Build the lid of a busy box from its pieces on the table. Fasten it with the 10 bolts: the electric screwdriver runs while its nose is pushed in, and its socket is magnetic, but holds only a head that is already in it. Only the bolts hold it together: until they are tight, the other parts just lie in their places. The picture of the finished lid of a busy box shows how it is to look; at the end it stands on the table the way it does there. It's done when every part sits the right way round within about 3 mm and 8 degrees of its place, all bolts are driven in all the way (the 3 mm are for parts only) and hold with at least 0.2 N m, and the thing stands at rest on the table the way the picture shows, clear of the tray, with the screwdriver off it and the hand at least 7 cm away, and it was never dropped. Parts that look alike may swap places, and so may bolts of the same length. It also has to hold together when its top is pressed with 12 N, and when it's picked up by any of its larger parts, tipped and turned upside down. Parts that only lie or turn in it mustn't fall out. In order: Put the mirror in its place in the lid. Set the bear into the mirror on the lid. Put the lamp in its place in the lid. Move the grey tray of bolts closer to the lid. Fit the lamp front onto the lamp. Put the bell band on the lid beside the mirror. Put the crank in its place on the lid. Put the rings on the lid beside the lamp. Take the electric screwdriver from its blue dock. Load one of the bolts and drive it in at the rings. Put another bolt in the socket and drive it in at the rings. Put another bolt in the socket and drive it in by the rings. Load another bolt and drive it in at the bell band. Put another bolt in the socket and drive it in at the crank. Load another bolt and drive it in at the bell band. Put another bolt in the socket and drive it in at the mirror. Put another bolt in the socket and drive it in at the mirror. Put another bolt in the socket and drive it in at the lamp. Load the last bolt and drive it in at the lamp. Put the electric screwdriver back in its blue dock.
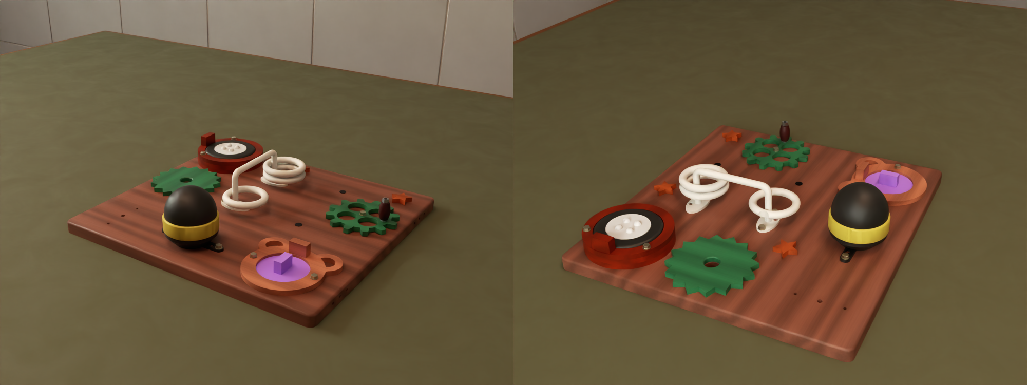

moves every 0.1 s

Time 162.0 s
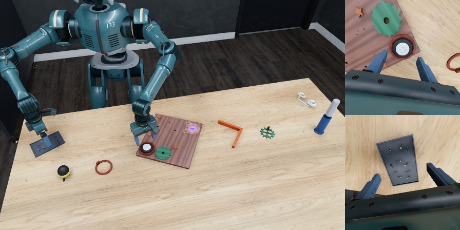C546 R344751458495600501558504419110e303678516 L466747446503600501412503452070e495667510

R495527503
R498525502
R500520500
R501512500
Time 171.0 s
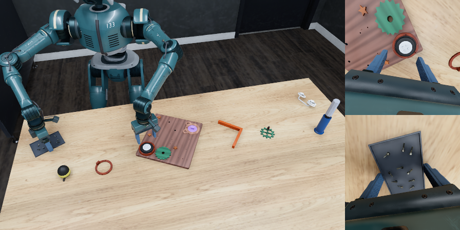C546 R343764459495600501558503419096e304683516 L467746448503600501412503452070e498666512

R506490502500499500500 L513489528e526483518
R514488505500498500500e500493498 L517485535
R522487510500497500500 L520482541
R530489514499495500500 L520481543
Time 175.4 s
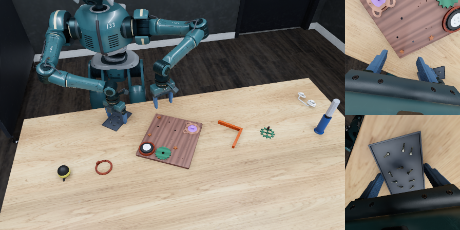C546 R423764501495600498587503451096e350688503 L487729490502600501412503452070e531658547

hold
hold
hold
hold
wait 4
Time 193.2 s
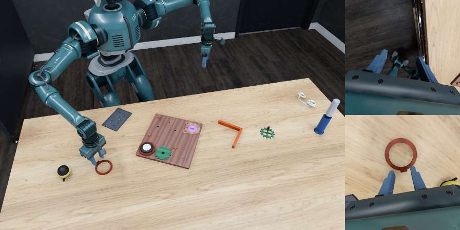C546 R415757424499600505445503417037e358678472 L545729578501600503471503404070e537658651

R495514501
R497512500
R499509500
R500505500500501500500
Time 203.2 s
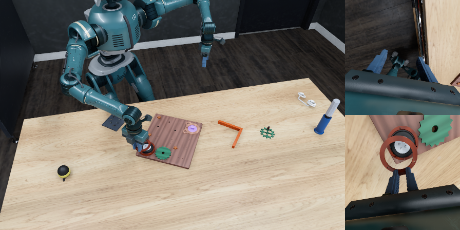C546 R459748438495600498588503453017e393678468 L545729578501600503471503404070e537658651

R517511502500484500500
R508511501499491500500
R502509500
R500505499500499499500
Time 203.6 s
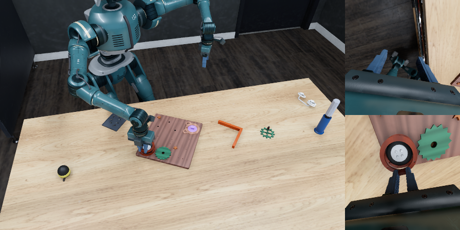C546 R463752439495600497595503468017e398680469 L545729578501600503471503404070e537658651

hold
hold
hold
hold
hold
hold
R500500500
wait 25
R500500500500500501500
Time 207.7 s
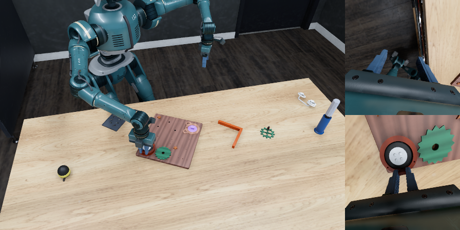C546 R464756439495600497595504468017e400682469 L545729578501600503471503404070e537658651

R500503500499500500500
R500502500
hold
hold
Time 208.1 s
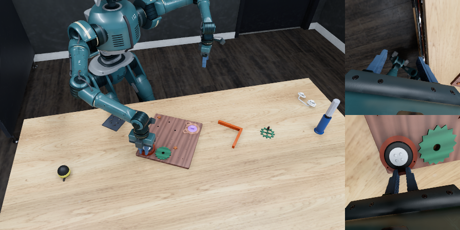C546 R463756439495600496595503468017e399682469 L545729578501600503471503404070e537658651

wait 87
R500500500500500500514
R500500500500500500511
hold
hold
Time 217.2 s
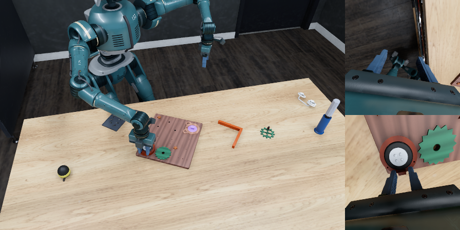C546 R464756439495600496595503468028e399682469 L545729578501600503471503404070e537658651

hold
R500498500
R500494500
R500487500
R499482500500501500500
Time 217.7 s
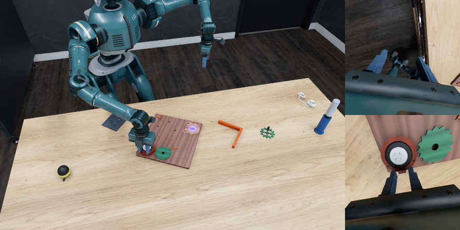C546 R464753439495600496595503468028e399681469 L545729578501600503471503404070e537658651

R497479499500503500500
R494479498500506500540
R486483496501513500540
R480489494501520500540
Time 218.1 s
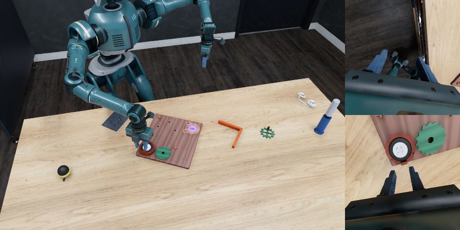C546 R461745438495600497591503458037e395677468 L545729578501600503471503404070e537658651

R472495491500525500536
R468498490500529500500
R467500490500531499500
R468501490500531499500
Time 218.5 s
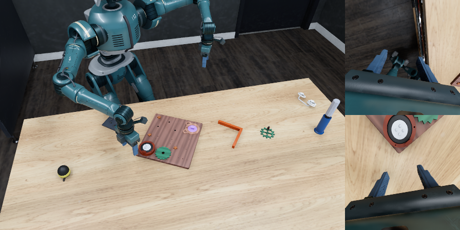C546 R449744434495600499566503425072e383676467 L545729578501600503471503404070e537658651

R467501490500531500500
R466500491500531500500
R466500491500531500500
R466500490500532500500
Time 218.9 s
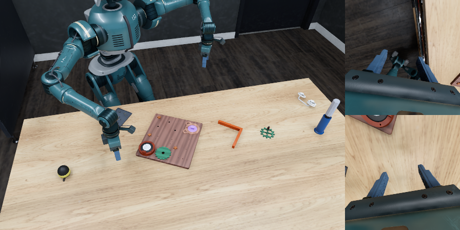C546 R436744429496600501524502403073e372676468 L545729578501600503471503404070e537658651

R466500490501531500500
R466500489501531500500
R467499489500531500500e481495505
R467498490500531500500 Le500501500
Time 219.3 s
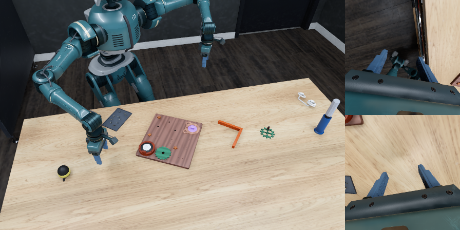C546 R422743422497600504477503403073e362675470 L545729578501600503471503404070e537657651

R466498491500531500500
R466498490500531500500
R467497490500531500500e485494506
R467499490500531500500 Le500500500
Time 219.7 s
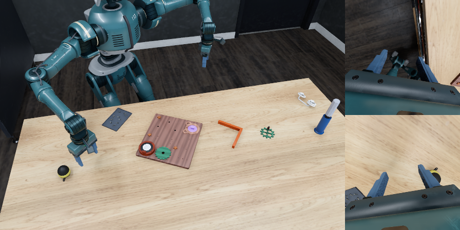C546 R407742416500600505435503424073e354674473 L545729578501600503471503404070e537657651

R468500490500530500500e487498505
R468500491500530500500
R468499491500531500500
R467502491500530500500
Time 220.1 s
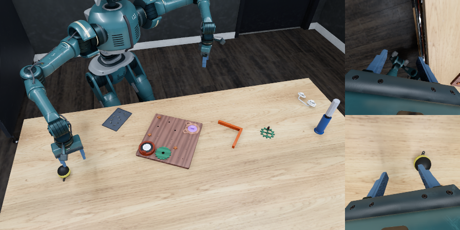C546 R392742411502600504408504462073e349674475 L545729578501600503471503404070e537658651

R473503491500525500500
R479505494500519501500
R486505497500512501500
R493504499500506500500
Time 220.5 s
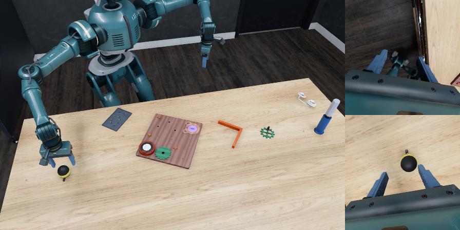C546 R382744408503600504401503490073e347674477 L545729578501600503471503404070e537658651

R497502499
hold
R500500500500500500500
hold
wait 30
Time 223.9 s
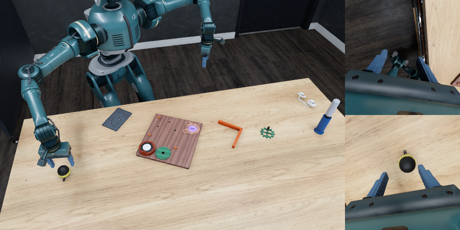C546 R381745407503600504400503493073e346674477 L545729578501600503471503404070e537658651

R498502500500501500500
R496505501
R493510501500502500500
R493516501500502500500
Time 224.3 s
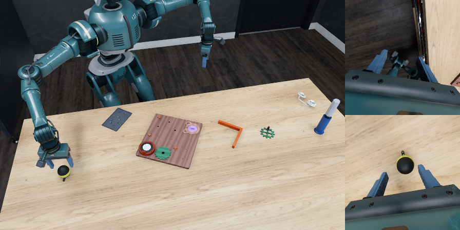C546 R379748407503600504400503495073e346675477 L545729578501600503471503404070e537658651

R495522501500502500500
R497526501
R499523500
R500518500
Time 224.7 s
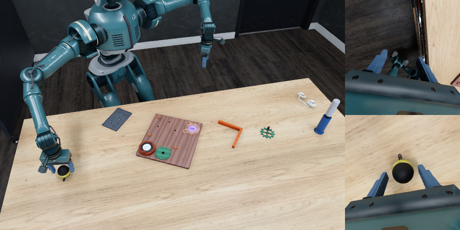C546 R378758408503600504400503497073e347677476 L545729578501600503471503404070e537658651

R501511500
R500506500
R500503500
R500501500
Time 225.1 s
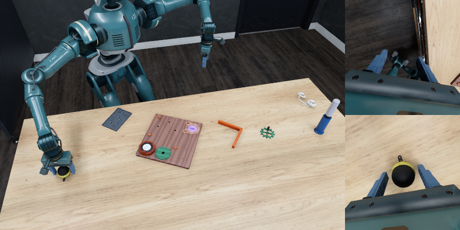C546 R378760408503600504400503497073e348678476 L545729578501600503471503404070e537658651

hold
R500499500500500500460
R500500500500500500460
R500500500500500500460
R500500500500500500460
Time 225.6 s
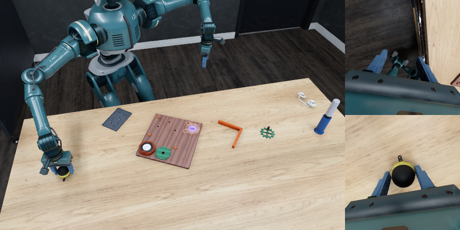C546 R378760408503600504400503497054e348678476 L545729578501600503471503404070e537658651

R500500500500500500460
R500500500500500500490
R500500500500500500490
R500500500500500500490
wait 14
R500498500
R501495500
R501488500
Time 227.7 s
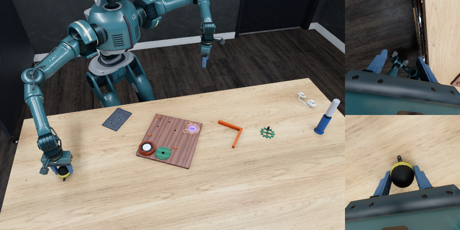C546 R378760408503600504400503497052e348678476 L545729578501600503471503404070e537658651

R500478500
R499471500
R499468500
R500471500
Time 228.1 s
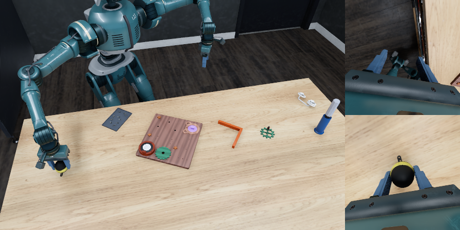C546 R378748408503600504400503497052e345675478 L545729578501600503471503404070e537658651

R500478500
R500487501
R500494500
hold
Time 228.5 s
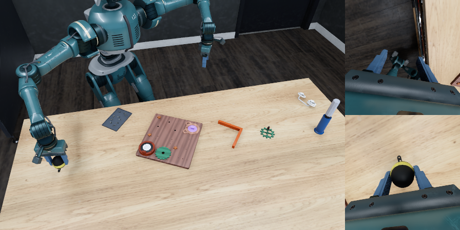C546 R378742408503600504400503497052e344674478 L545729578501600503471503404070e537658651

hold
hold
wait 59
B501501500
B502503500
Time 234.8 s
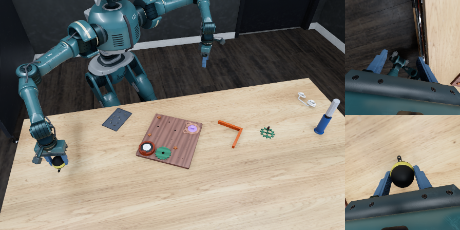C546 R378742408503600504400503497052e344674478 L546729578501600503471503404070e537658651

B503505500
B505508500
B507511500
B508513500
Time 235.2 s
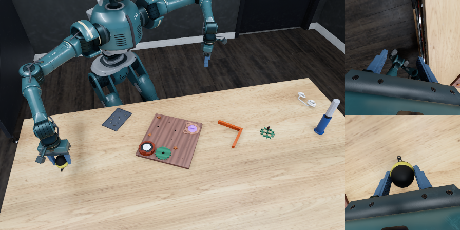C546 R382742409503600504400504497052e348674479 L549729579501600503471503404070e541658651

B509515500
B511518499
B513520499
B514522500
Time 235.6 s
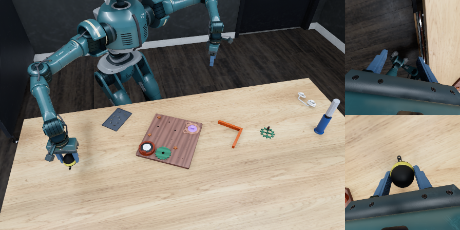C546 R390742411503600504400503497052e356674481 L558729581501600503471503404070e549658653

B515524500
B516526500
B518529500
B519530500
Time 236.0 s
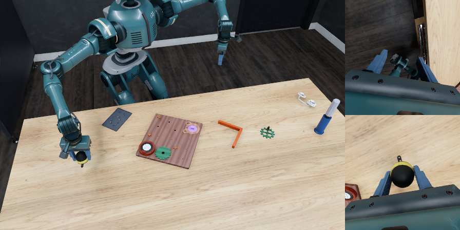C546 R403742414503600504400503497052e369674484 L571729584501600503471503404070e562658657

B520532499
B521533499
B522535499
B523536500
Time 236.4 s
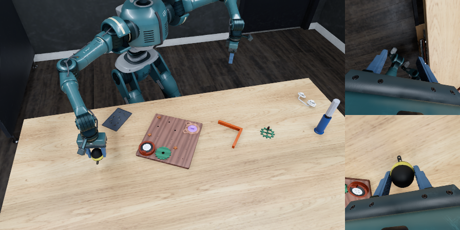C546 R419742418503600504400503497052e386674488 L588729588501600503471503404070e579658660

B524537500
B524538499
B524538499
B524540500
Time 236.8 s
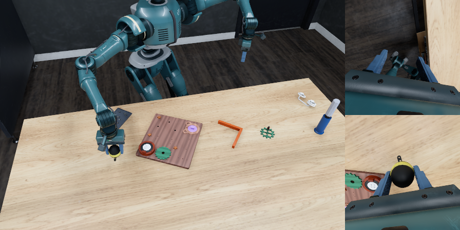C546 R438742422503600504400503497052e405674493 L607729592501600503470503404070e598658664

B525540500
B525540499
R499500500 B526540499
B525540500
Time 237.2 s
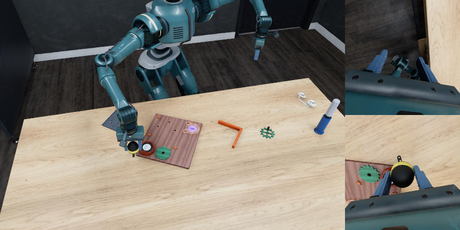C546 R458742427503600504400503497052e425674498 L627729596501600503470503405070e619658669

B524539500
B524539499
B525539499
B524538500
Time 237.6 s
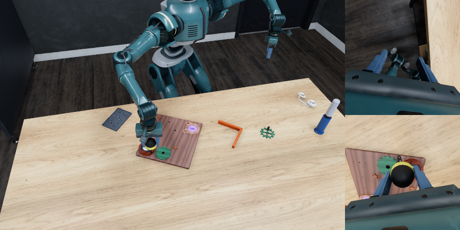C546 R477742432503600504400503498052e444674503 L646729601501600503470503405070e638658673

B523537500
B522535499
B522535499
B522534500
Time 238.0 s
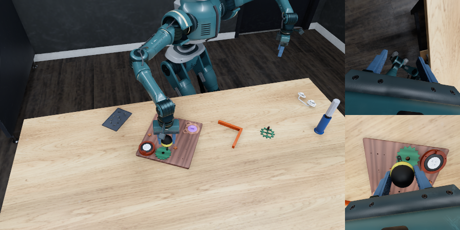C546 R495742436503600504400503498052e462674507 L664729605501600503470503405070e657658677

B521533500
B520531499
B518529499
B516527500
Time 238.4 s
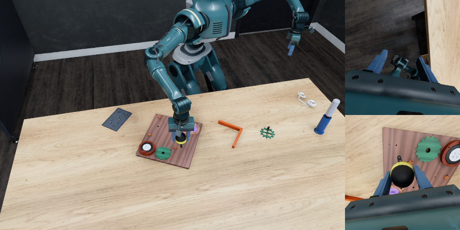C546 R511742440503600504400503498052e478674510 L680730608501600503470503405070e672658680

B516525500
B515523500
B513521500
B511518500
